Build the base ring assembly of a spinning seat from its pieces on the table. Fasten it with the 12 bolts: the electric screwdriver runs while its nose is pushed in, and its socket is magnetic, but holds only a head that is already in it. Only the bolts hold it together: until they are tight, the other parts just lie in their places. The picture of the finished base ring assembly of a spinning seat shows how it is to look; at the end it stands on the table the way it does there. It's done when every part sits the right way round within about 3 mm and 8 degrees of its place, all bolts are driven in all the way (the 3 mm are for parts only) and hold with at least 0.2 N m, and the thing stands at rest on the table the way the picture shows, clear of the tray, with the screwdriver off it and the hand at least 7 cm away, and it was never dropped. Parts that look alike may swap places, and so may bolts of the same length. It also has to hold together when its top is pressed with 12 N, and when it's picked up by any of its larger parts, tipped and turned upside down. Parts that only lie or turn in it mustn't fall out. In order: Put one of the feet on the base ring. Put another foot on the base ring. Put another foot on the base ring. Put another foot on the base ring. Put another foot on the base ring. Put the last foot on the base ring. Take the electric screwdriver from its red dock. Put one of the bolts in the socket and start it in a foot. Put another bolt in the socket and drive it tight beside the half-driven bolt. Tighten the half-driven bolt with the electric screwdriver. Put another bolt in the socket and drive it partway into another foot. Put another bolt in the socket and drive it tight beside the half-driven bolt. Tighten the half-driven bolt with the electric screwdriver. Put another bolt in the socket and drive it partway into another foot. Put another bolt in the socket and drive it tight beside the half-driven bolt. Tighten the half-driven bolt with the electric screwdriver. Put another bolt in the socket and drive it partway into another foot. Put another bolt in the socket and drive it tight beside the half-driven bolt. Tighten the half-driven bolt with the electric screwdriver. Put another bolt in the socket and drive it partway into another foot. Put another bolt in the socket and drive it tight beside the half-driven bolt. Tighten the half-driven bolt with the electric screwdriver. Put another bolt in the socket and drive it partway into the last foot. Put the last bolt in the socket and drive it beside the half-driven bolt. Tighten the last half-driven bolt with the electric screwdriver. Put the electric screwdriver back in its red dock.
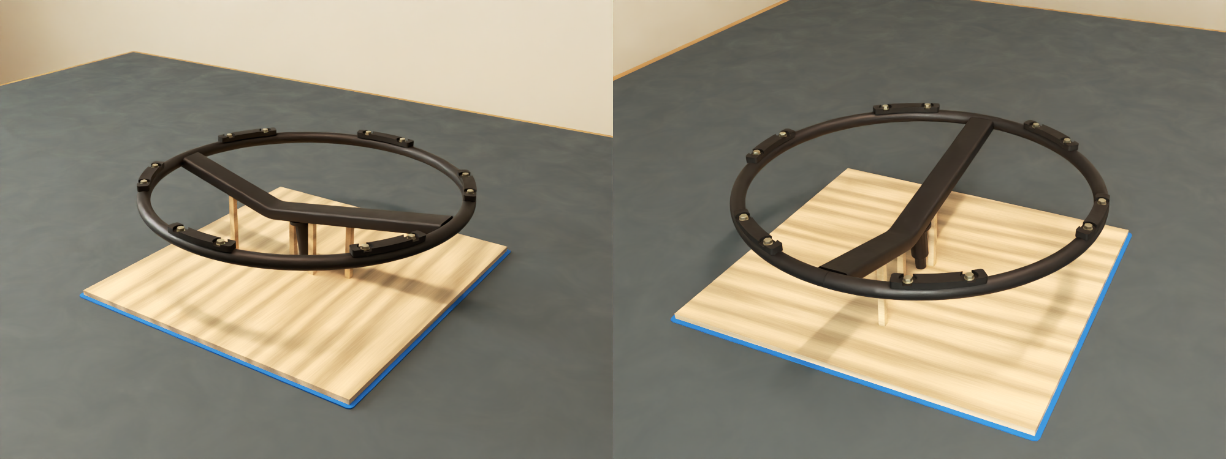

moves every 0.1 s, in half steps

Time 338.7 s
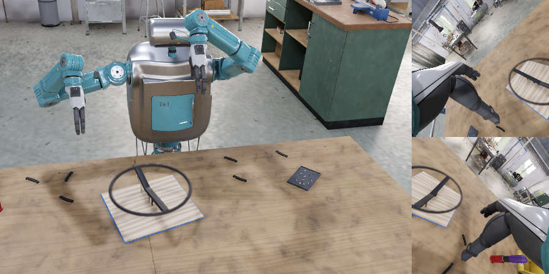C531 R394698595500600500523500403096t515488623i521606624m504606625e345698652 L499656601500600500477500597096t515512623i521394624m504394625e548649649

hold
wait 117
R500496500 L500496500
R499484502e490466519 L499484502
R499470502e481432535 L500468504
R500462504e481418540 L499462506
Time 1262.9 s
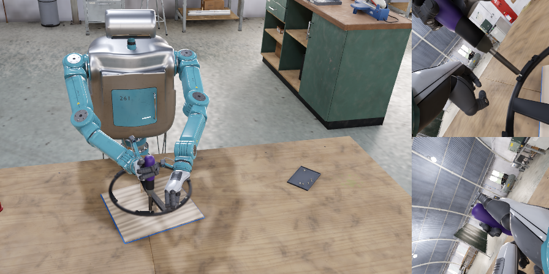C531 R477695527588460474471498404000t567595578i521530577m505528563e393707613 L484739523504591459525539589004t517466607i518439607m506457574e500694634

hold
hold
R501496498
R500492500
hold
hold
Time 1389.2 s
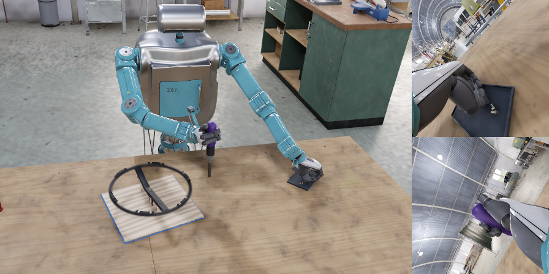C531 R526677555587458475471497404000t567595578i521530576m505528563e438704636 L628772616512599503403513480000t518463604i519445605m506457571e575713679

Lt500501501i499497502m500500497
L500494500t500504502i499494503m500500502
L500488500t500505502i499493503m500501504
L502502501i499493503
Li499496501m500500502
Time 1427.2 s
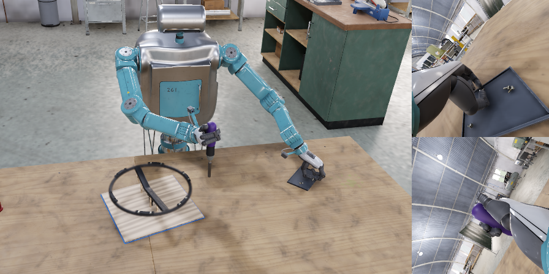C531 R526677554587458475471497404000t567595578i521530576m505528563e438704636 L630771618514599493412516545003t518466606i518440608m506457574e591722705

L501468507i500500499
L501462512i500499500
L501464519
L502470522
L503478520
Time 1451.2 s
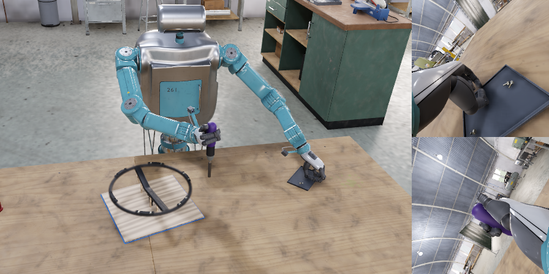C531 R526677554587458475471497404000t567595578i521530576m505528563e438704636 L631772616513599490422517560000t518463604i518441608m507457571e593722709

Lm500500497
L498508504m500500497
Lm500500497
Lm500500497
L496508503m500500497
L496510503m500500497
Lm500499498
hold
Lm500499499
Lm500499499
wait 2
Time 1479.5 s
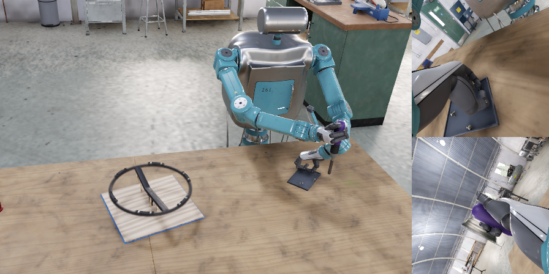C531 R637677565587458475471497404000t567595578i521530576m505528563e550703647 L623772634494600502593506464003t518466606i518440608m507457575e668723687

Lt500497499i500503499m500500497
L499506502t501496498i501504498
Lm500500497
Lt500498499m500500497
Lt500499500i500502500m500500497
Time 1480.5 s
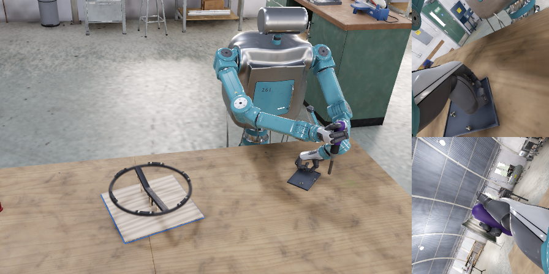C531 R637677565587458475471497404000t567595578i521530576m505528563e550704647 L623772634493600502593507464000t518461604i519445606m507457565e668723687

Lm500499498
Li501502500m500499498
Li500502500
Li500501500m500500501
Lt499503501i499497501m500501505
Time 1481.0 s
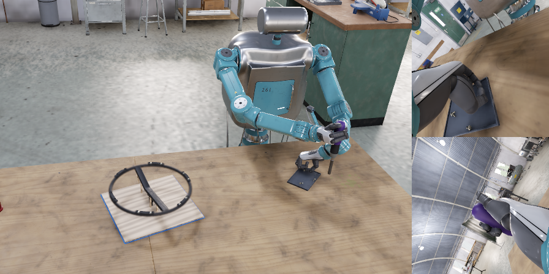C531 R637677565587458475471497404000t567595578i521530576m505528563e550703647 L623772634494600502593507464000t518460605i519446607m507456564e668723687

Lt499506502i499494501m500501507
Li499494501m499500509
Lt500504501i499494501
Lt500503501
Lt500503501
Lt500503501i500498501m500500501
Lt500503501
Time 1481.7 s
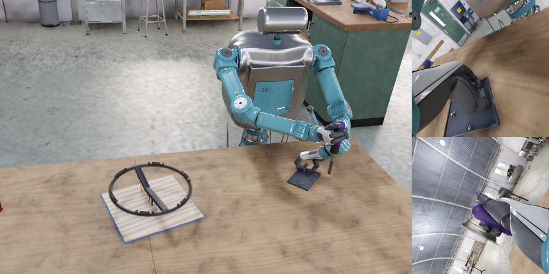C531 R637677565587458475471497404000t567595578i521530576m505528563e550703647 L623772634494600502593507464004t518467606i518439608m506456574e668723687

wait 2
Lt500499500i500501500
Lt501495498i501505498m500500497
Lt501492496i501508496
Lt501493497m500500497
Lt499504502i499496502m500500502
Lm500500502
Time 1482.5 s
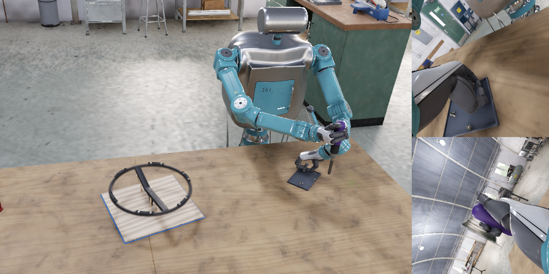C531 R637677565587458475471497404000t567595578i521530576m505528563e550703647 L623772634494600502593507464000t518461604i519445605m506457571e668723687

Lt499506503m500500502
Li499497502m500500501
Lt500502501m500500501
hold
Lt500502501
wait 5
L500500500
L500494500
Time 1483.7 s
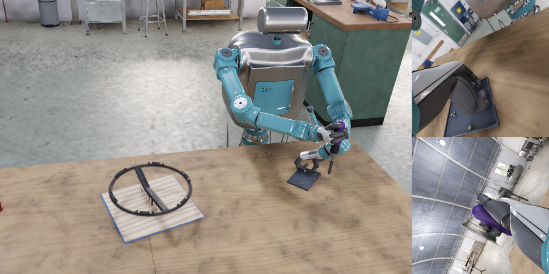C531 R637677565587458475471497404000t567595578i521530576m505528563e550704647 L623772634494600502593507464004t517467606i518439608m506457574e668723687

L501484498
L498472495
L497464489t500499500i500501500
L498460483i500501499
L497466480
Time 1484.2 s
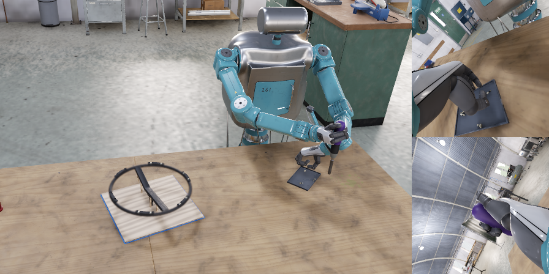C531 R637677565587458475471497404000t567595578i521530576m505528563e550703647 L623765632494600502593507464004t518467607i518439608m506457574e668720685

L496474482
L495484488
hold
hold
hold
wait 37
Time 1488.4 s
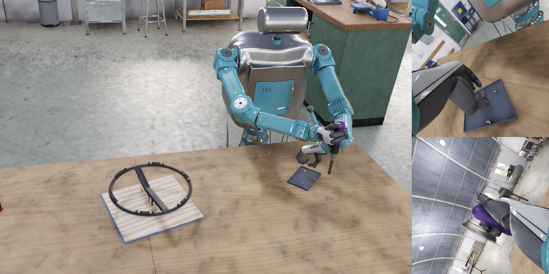C531 R637677565587458475471497404000t567595578i521530576m505528563e550703647 L622761629494600502593507464004t518467607i518439608m506457574e666717682

L500500500501496498500
L503500499501492498500
L503500499499486497500
L503500499498480499500
L504500500498476499500
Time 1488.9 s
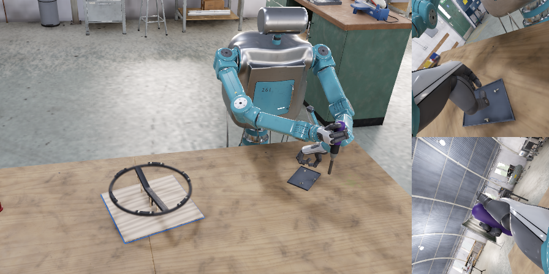C531 R637677565587458475471497404000t567595578i521530576m505528563e550703647 L623761629495600501597505475004t518467607i518439608m506457574e668719684

L504500500501476498500
L503500499501480498500
L501500498500488500500
L503500499500494500500
hold
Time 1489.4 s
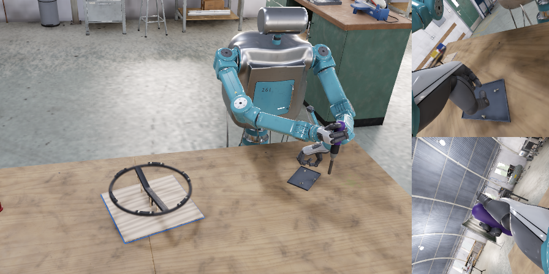C531 R637677565587458475471497404000t567595578i521530576m505528563e550703647 L624761628496600501599504488004t518467607i518439608m506457574e671722687

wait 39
L499500502
L500506504
L500514509
L500526516500498500500
L499536522
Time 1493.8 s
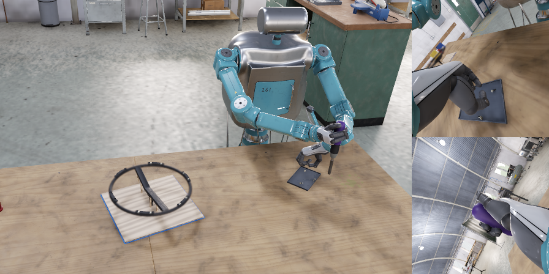C531 R637677565587458475471497404000t567595578i521530576m505528563e550703647 L624764630496600501599504488004t518467607i518439608m506457574e672724689

L500538521500498500500
L501534514
L501524507
L498514504
L499506502
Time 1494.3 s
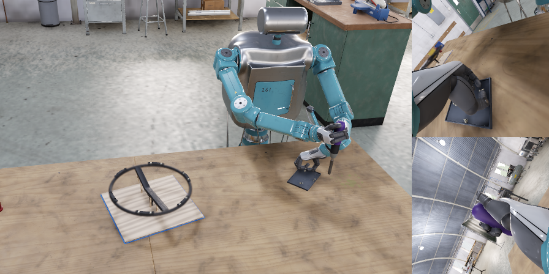C531 R637677565587458475471497404000t567595578i521530576m505528563e550703647 L623772634496600501599504489004t518467607i518439608m506457574e672728693

L500502500
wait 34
L500502500
hold
L500504500
L499506502
L499506502t500501500
Lt500499499i500502499m500500499
Lt501497498i501504498m500500497
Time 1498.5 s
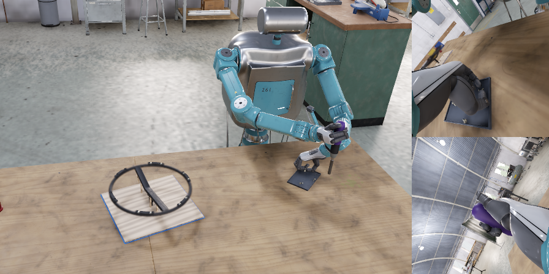C531 R637677565587458475471497404000t567595578i521530576m505528563e550703647 L623772634496600501599504489003t518466606i518440607m506457574e672728693

hold
Lm500500497
Lt500498500i500502500m500500497
L500500500500500500500i500502500m500500497
Li500502500m500500497
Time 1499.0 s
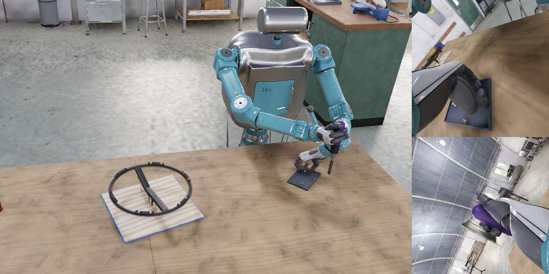C531 R637677565587458475471497404000t567595578i521530576m505528563e550704647 L623772633495600501599505489000t518462605i519444606m506456568e672728693

Lt500499500i500502500m500500497
Lt500498500i500502500m500500497
Lm500500497
Lt500498500i500502500
Lt499502502i499498502m500500506
Lt499506502i499493502
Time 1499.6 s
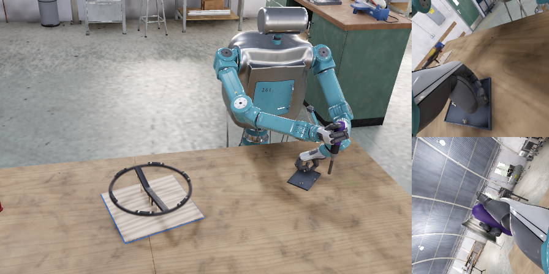C531 R637677565587458475471497404000t567595578i521530576m505528563e550703647 L623772633495600501599505489000t518461605i519446606m506457566e672728693

Lm500500506
Li499493501
Lt500503500m500500502
Li500499500m500500502
Lm500500502
Lm500500502
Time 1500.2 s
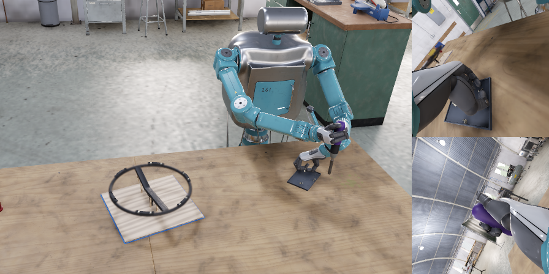C531 R637677565587458475471497404000t567595578i521530576m505528563e550703647 L623772633495600501599505489005t517467606i518438608m506457573e672728693

Lt501496499i501504499m500499500
Lt501492497i501507497m500500497
Lt501490496i501509496
Lt499503501i499498501m500500502
Lt499506503m500500502
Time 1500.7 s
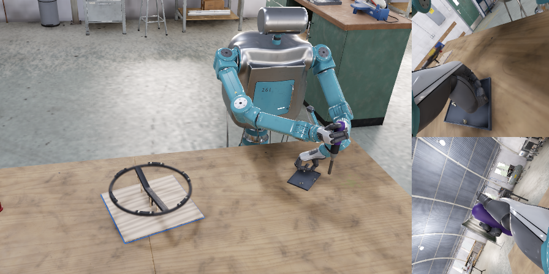C531 R637677565587458475471497404000t567595578i521530576m505528563e550704647 L623772633495600501599505489000t518462604i519443606m507457573e672728693

Lt500507503i499494503m500500502
Lt500503501i499496502m500500501
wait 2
Lt500501501
hold
L500500500
L500496500
L500488500
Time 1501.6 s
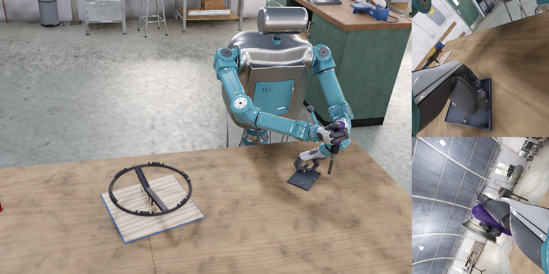C531 R637677565587458475471497404000t567595578i521530576m505528563e550704647 L623772633495600501599505489004t518467607i518438608m507457574e672728693

L500476496i500501500
L500466491
L500462487
L501462482
L501470482
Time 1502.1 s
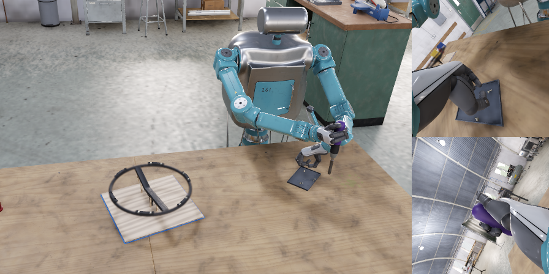C531 R637677565587458475471497404000t567595578i521530576m505528563e550703647 L623764631495600501599505489005t518467607i518439608m507457574e672724690

L501482485
L500492491
L499496497
hold
hold
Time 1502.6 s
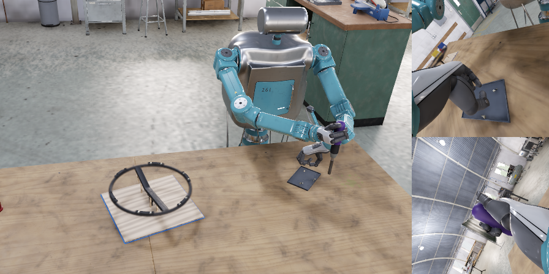C531 R637677565587458475471497404000t567595578i521530576m505528563e550703647 L624761629495600501599505489005t518467607i518439608m507457574e671722688

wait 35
L499504502
L499512506500498500500
L497522514498496499500
L498532521498494499500
L498536521500494500500
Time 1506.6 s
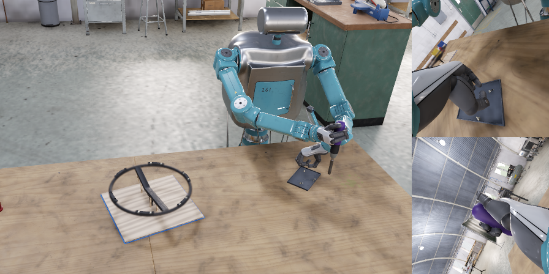C531 R637677565587458475471497404000t567595578i521530576m505528563e550703647 L623765631496600500600504492005t518467607i518439608m507457574e672726691

L499536515
L498528508500498500500
L498518504
L499510502
L499504502
